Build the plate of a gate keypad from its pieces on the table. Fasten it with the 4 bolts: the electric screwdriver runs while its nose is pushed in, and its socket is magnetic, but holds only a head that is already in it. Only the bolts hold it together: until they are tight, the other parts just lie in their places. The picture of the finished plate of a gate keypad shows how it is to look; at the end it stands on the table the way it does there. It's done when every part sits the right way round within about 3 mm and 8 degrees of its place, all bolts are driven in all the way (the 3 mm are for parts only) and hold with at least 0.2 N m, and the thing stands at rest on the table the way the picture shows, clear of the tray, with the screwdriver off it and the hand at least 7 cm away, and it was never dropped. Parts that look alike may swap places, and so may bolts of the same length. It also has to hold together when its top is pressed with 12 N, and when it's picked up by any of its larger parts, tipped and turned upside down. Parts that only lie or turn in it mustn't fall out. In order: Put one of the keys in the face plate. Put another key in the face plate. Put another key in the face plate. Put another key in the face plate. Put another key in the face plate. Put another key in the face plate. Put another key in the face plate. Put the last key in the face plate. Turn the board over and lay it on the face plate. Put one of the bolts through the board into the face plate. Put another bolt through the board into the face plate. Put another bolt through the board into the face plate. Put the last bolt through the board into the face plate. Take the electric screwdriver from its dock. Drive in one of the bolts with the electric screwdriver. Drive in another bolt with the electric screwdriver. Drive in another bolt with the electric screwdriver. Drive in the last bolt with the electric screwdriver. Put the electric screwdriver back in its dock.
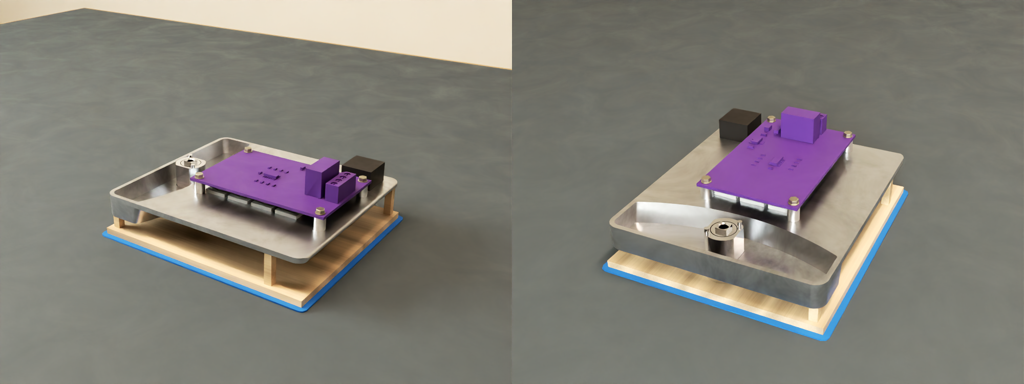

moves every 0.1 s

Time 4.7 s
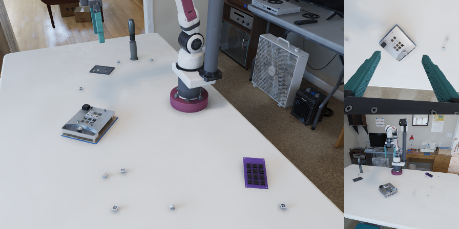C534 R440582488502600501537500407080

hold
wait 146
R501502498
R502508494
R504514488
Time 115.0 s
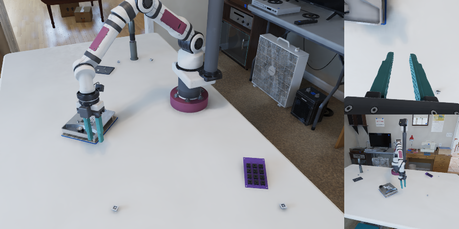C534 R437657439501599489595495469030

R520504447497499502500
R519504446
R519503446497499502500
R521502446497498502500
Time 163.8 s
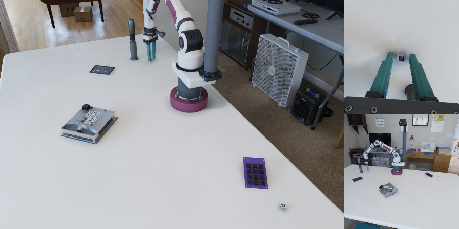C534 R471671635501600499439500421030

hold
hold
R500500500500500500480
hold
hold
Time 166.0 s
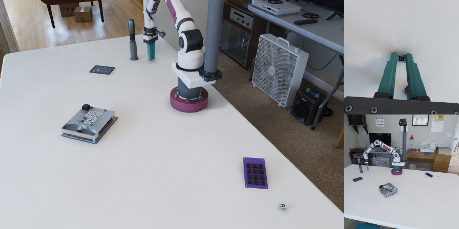C534 R471671635501600499439500421016

R498483493500499500500
R494476483
R490476472499498500500
R485481460499498501500
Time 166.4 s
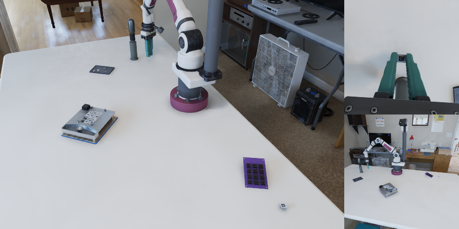C534 R468662627501600500440500420016

R482487452499498501500
R480493448498497501500
R480498448498497501500
R480499447498497502500
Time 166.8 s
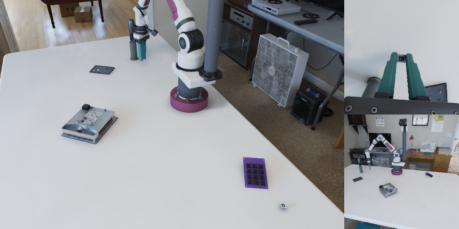C534 R460659606500600500443500418016

R480499446498497502500
R480497446498497502500
R480497446498496501500
R479497447498496502500
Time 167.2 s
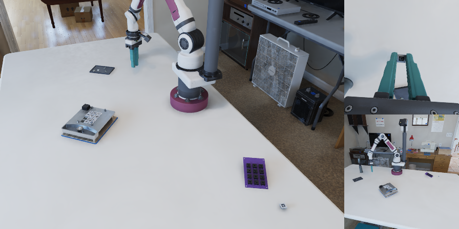C534 R452658585498600499447498415016

R478497447498496502500
R478497448498497502500
R479497447497496502500
R479497446497496502500
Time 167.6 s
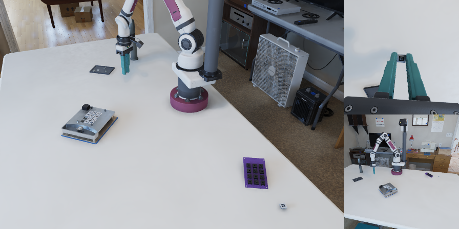C534 R443657564496600498452496412016

R479498445498496502500
R479499444498496502500
R480499445498496503500
R481498445497497502500
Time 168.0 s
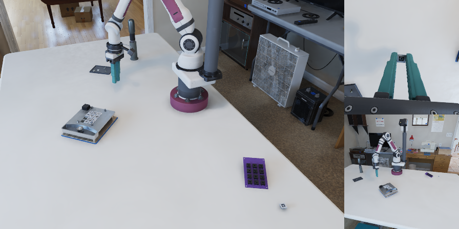C534 R435656542494600498457495410016

R482497445497497502500
R482497446498496502500
R481497447498496502500
R480498447498496502500
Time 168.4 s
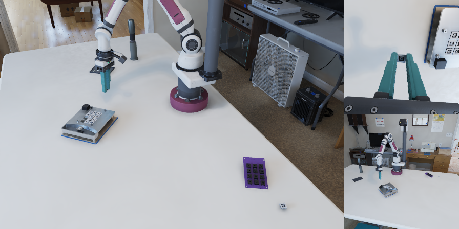C534 R428655520492600496461493408016

R480498446498497502500
R481499446498497502500
R481500447497497502500
R480501448497497501500
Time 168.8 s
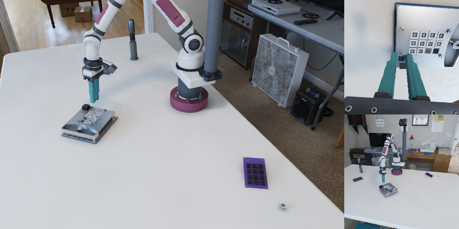C534 R420655499490599495465492407016

R480503450498497501500
R482507455
R485511463499498502500
R490514475
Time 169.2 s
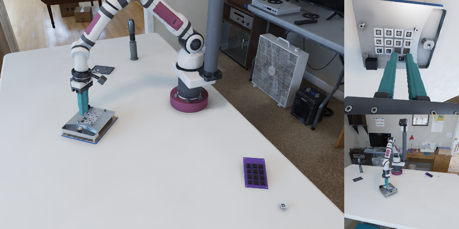C534 R414658482490599494468491406016

R495513486
R498508494
hold
hold
hold
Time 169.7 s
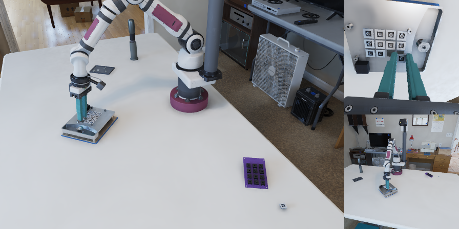C534 R413661480489599493468490406016

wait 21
R500503500499500499500
R501506500499500497500
R500507500499500497500
R499506500
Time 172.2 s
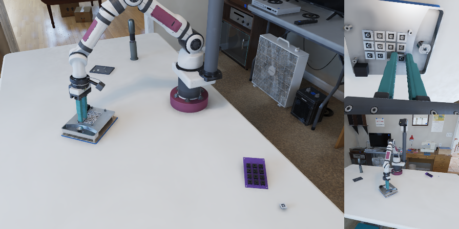C534 R413663480492599492468490406016

R499504501
hold
R501503501
R502503502
